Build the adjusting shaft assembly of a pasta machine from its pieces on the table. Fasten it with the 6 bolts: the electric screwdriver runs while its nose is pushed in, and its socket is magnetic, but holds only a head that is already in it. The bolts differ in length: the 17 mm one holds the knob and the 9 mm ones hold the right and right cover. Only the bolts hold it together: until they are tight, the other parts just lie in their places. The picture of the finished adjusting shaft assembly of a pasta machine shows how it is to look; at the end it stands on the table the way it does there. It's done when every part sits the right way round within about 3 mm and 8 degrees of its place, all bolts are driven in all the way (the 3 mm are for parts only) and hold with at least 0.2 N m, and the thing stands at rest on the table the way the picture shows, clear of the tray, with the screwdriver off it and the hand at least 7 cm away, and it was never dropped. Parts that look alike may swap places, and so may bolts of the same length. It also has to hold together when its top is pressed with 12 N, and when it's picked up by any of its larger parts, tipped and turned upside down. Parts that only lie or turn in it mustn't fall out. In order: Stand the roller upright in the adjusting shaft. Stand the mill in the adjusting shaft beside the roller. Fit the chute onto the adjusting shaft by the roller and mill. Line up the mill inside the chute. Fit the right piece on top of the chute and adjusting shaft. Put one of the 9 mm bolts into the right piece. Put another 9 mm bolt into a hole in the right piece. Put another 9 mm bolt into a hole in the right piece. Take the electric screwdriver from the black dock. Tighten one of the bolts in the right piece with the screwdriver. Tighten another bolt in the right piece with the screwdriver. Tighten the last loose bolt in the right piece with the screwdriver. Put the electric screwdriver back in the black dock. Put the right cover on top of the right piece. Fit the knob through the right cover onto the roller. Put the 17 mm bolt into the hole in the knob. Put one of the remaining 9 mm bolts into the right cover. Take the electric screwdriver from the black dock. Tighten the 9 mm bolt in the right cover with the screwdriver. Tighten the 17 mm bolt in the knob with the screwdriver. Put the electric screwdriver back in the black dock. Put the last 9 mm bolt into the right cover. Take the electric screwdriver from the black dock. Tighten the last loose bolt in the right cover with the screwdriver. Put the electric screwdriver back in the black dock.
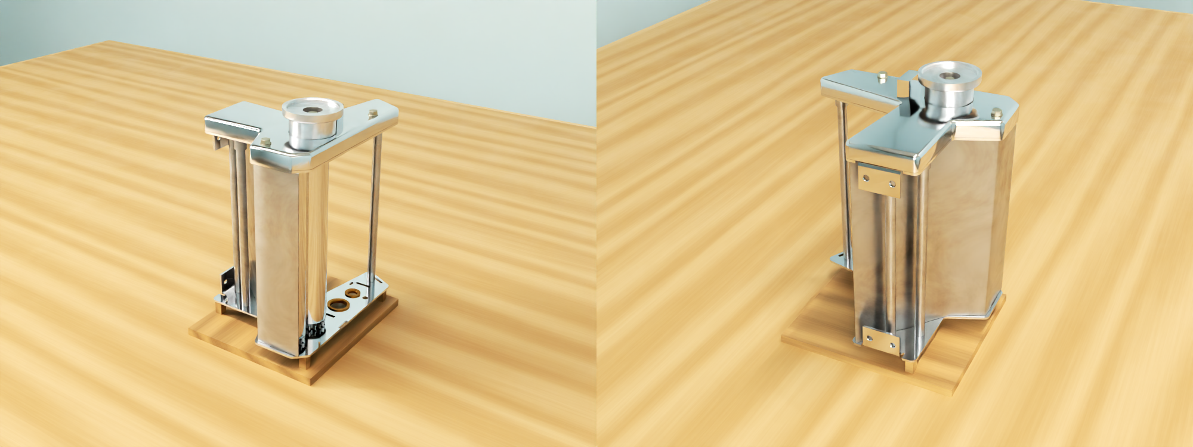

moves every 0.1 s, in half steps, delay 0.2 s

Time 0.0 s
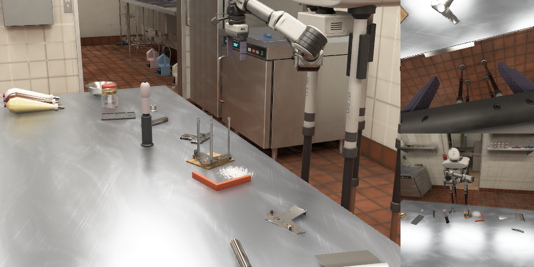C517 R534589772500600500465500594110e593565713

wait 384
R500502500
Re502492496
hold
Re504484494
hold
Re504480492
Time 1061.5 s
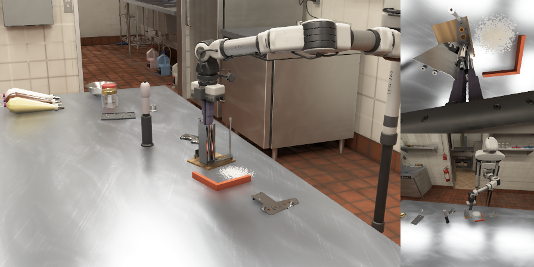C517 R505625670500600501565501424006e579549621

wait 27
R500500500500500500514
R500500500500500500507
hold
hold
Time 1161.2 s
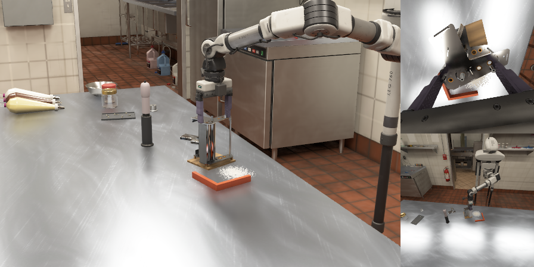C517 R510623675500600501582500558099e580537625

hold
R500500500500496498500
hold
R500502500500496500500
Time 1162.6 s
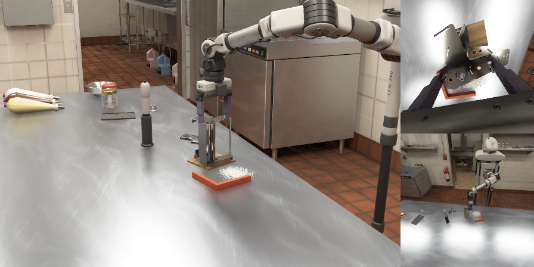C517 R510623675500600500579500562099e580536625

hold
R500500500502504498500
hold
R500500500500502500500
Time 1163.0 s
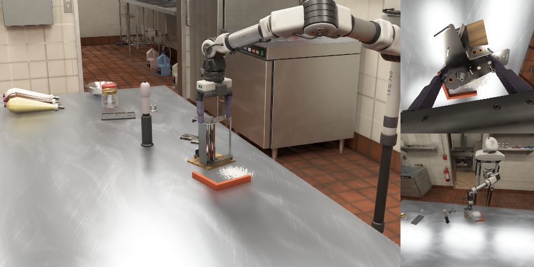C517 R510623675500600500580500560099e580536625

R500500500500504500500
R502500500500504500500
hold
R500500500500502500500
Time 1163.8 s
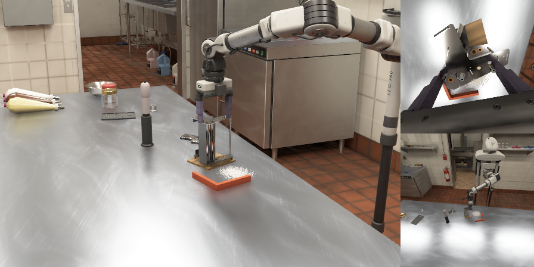C517 R510623675500600500583500556099e580537625

R500502500500504500500
hold
R502500500502504500500
hold
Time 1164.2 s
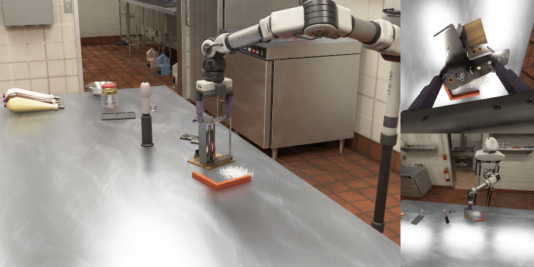C517 R510623675500600500585500553099e580537625

R500500500500502498500
hold
hold
hold
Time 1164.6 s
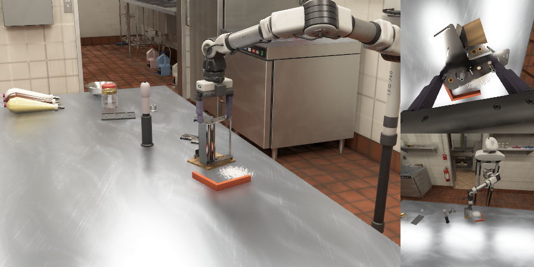C517 R510623675500600500586500552099e580537625

Re500476514
hold
hold
hold
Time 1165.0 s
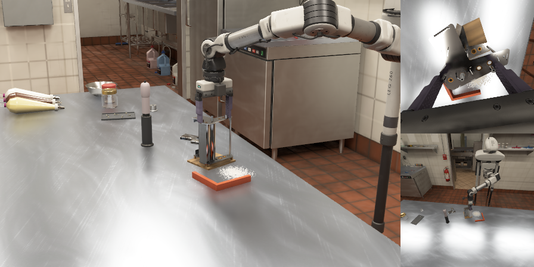C517 R510623675501600500586499552099e580535626

hold
hold
hold
hold
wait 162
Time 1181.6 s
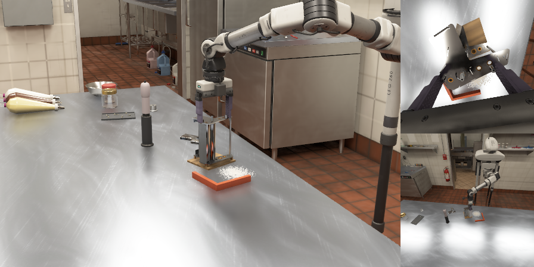C517 R510623675501600500586499552099e580534627

R500498500
hold
R500496500
R500494500
R500494500
R500494500
R500492500
R500492500
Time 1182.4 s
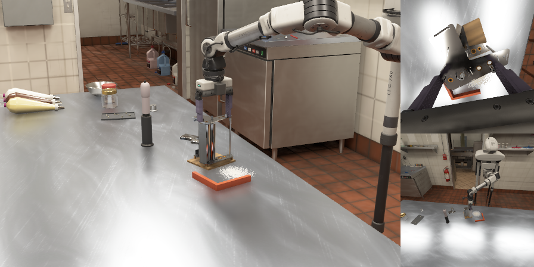C517 R510622675501600500586499552099e580534627

R500492500
R500492500
R500492500
R502492500
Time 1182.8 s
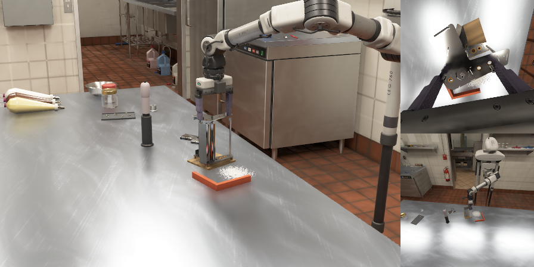C517 R510621675501600500586499552099e580533627

R502492502
R500492502
R498492500
R498492500
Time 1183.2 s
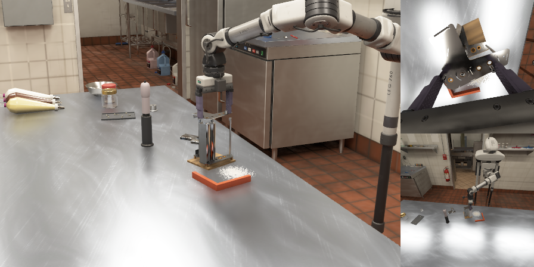C517 R510619675501600500586499552099e581532627

R500492500
R500492500
hold
hold
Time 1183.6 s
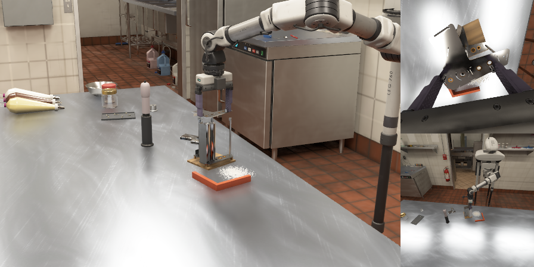C517 R510618675501600500586499552099e581531627

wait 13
R498496502500502502500
R494492508500506502500
R488488514500508500500
R485490519500510500500
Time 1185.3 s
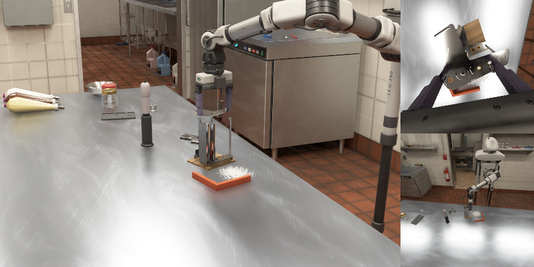C517 R510617675500600500586500551099e581531627

R485492519500510500500
R487494516500510500500
R490494510500508500500
R494498506
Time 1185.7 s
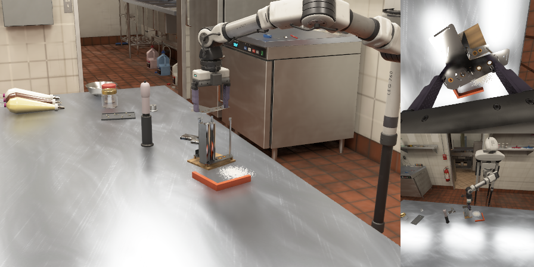C517 R507615679500600500589500545099e579532630

hold
R500500500
hold
hold
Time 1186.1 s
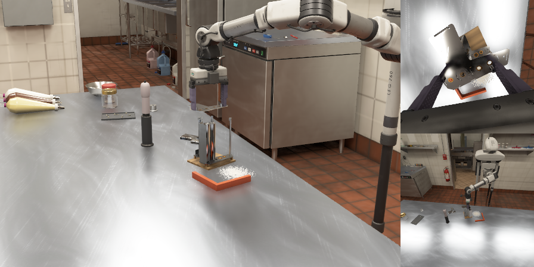C517 R506614680500600500591500542099e578532632

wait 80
R502492498
R504476494
R511462480
R525460455e533478457
R536468431502500502500e546494428
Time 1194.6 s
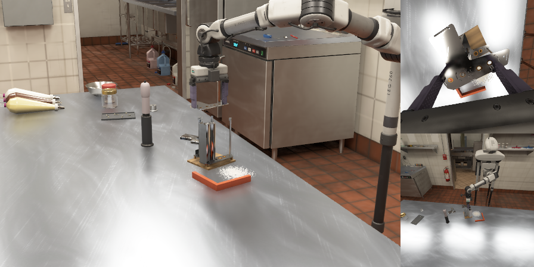C517 R506611679500600500591500542099e579531631

R543482415e555514412
R545492408502500500500
R545496406502500502500e566502426
R547498406504500502500e570508428
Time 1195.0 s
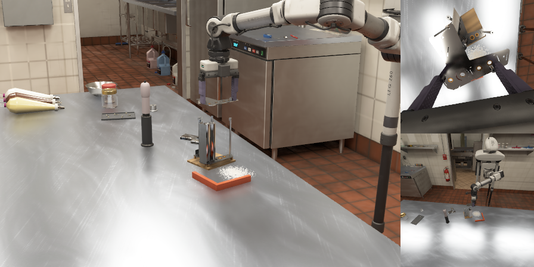C517 R514606664499600501591501542099e588530618

R549502404504500502500e572524426
R549502404
R549500406502500502500
R549500406504500502500
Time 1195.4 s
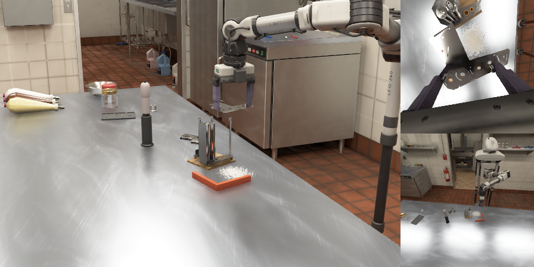C517 R525605643497600504591501542099e603532601

R549500406504498502500e579510457
R547502406502498502500
R547506408502500502500
R545516412504500504500
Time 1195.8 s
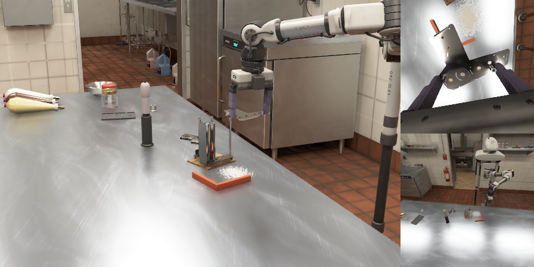C517 R535606623495600506591502542099e620533591

R543536419
R538558427502500502500
R530576441502500502500
R523588455502500502500
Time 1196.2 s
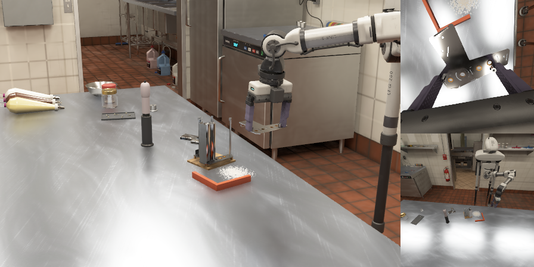C517 R545611605493599508591503542099e635537585

R517596467502500502500
R513600474502500502500
R511600476502498504500
R511598476e508562494
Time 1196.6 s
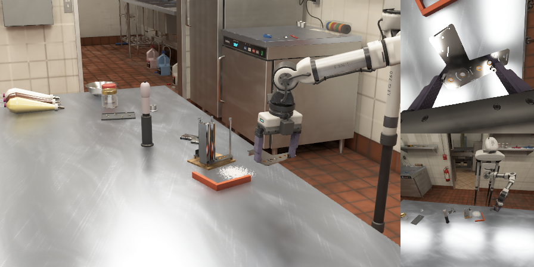C517 R549631596492599510591503542099e641547581

R513592480
R511580484
R506558492
R502538498
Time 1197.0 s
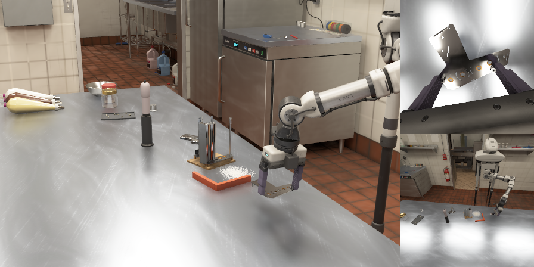C517 R552652591490599511590504543099e642560580

R500516500
R500504500
R500498500502500500500
hold
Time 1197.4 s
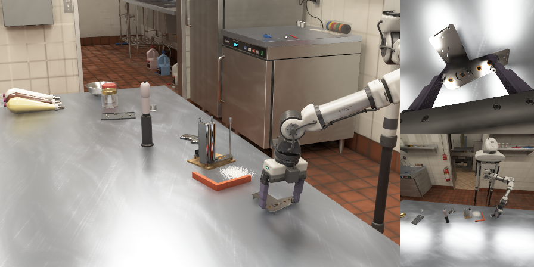C517 R552659590490599510590504543099e641565580

hold
R500500500
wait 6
R500502500
R500504500
R498506500
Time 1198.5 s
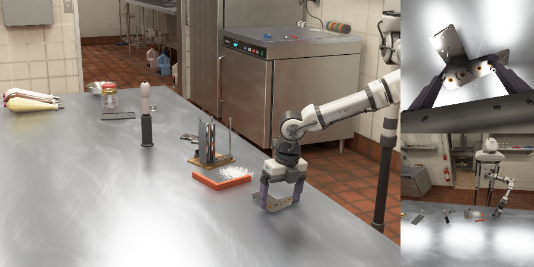C517 R552659590490599511590504543099e641565580

R498506500
R500506500
R502508500
R500508500
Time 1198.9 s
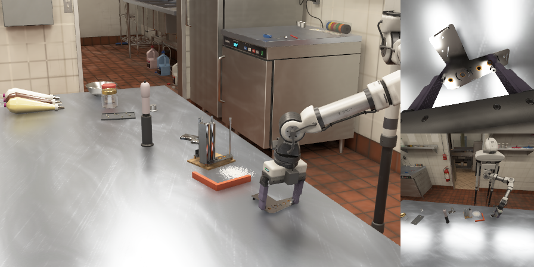C517 R552660590490599511590504543099e641566580

R500508500
R500500500
hold
hold
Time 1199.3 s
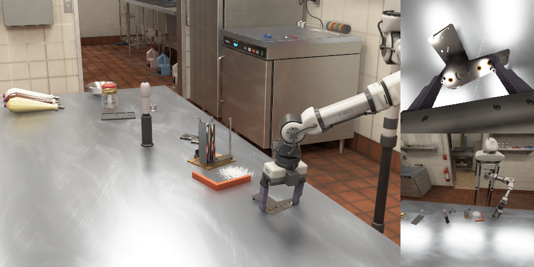C517 R552661590490599511590504543099e641567580

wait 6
R500500500500500500514
hold
hold
hold
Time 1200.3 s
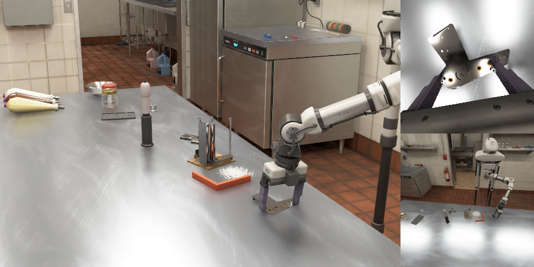C517 R552661590490599511590504543099e641566580

hold
hold
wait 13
R500490502
R500472502500500500495
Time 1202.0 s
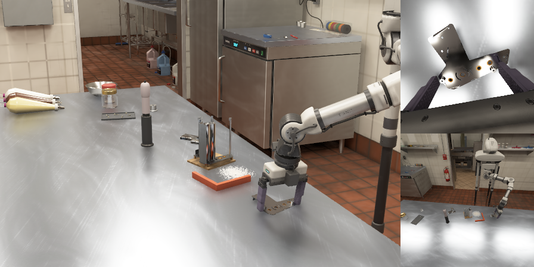C517 R552661590490599511590504543110e641566580

R493458516498506500500
R479452541498516500485
R466452563498528500500
R460454575498536500489
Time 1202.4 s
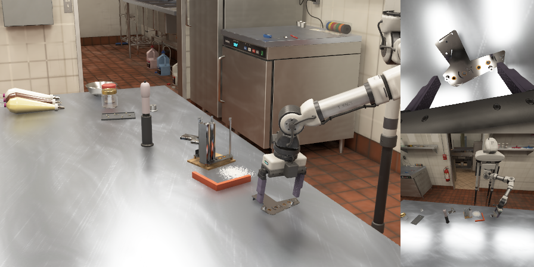C517 R551654593490599511592505540099e641563580

R459458579496542500500
R457460581494548500487
R457460583494552500500
R455460586496554500486
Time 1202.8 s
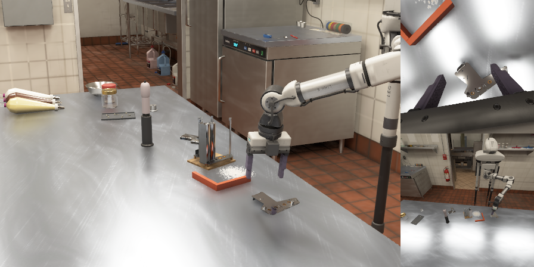C517 R543645609493599510599505513077e632558582

R455460586496556500500
R455460584494558500487
R455458582494560502500
R457460581494560502487
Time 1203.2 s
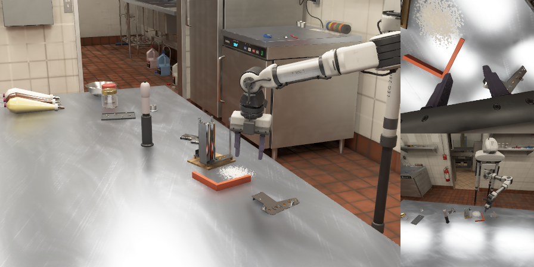C517 R533636627497600508596505471050e617554588

R457460583494556500500
R457462583496554500490
R457462583496552500500
R457464585496548500493
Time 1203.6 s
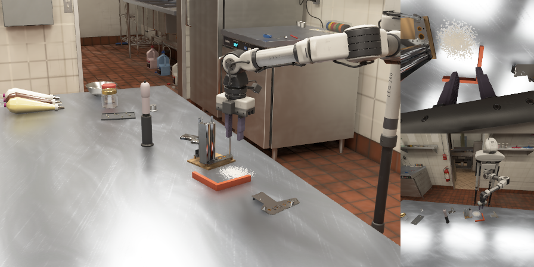C517 R523627645500600505574503433025e602550597

R459464583496540500500
R464462575496534502500
R470468559498526502500
R477478539498516500500
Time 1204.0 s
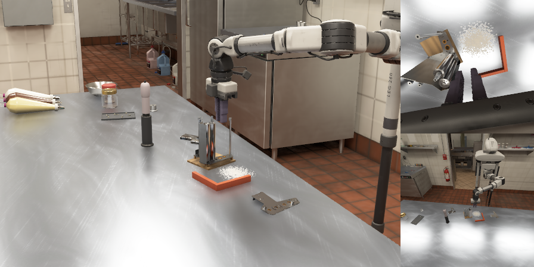C517 R514619663501600502548501412015e589548609

R485490521
R494496508500502500503
hold
hold
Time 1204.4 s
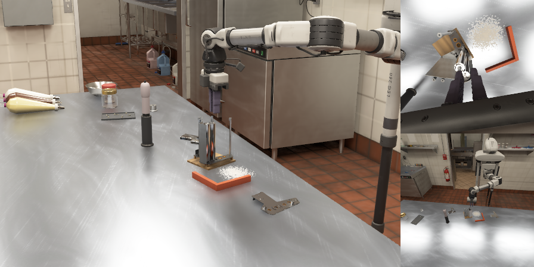C517 R510615670501600500539500408015e583547617

hold
R500500500500500502495
hold
R500500500500500500500
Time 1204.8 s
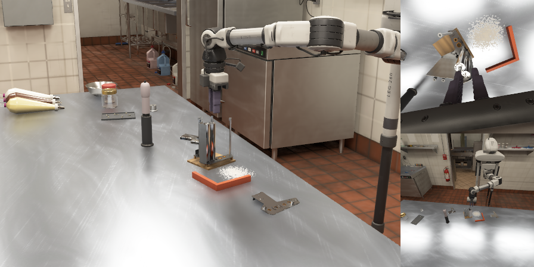C517 R510615670501600500538500408018e583547617

hold
hold
hold
hold
hold
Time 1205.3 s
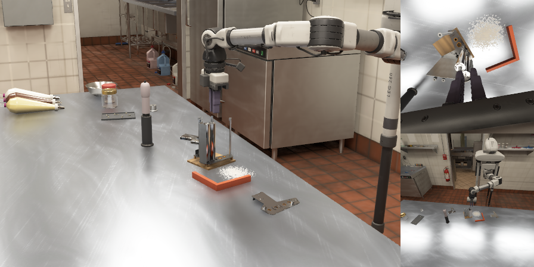C517 R510615670500600500538500408013e583547617

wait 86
R498500500500490500500
R494502500500478500500
R492504502500472500500
R490504502500468500500
R490504502500468500500
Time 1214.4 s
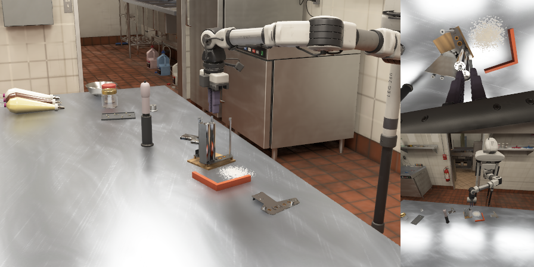C517 R509615670500600500548500412013e583547618

R492502502500468500500
R492502502500468500500
R490504500500468500500
R490504500500468500500
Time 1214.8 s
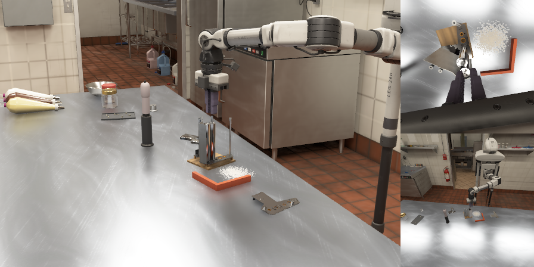C517 R508616671500600500567500426013e581547619

R492504502500468500500
R492504500500468500500
R492506500500468500500
R492512500500472500500
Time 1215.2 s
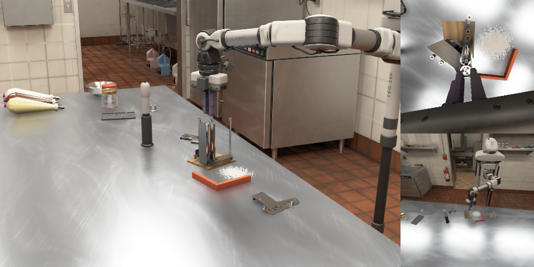C517 R506617671500600501583500445013e580546621

R494518502500476500500
R496524502500484500500
R498528500
R500524498500498500500
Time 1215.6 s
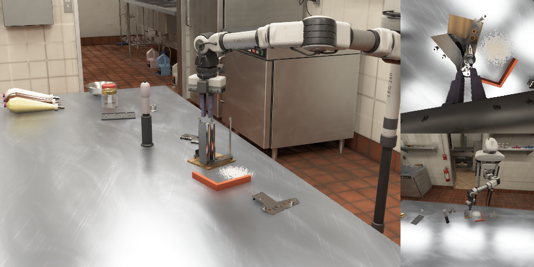C517 R504620672500600501593500462013e579547622

R500516498
hold
hold
hold
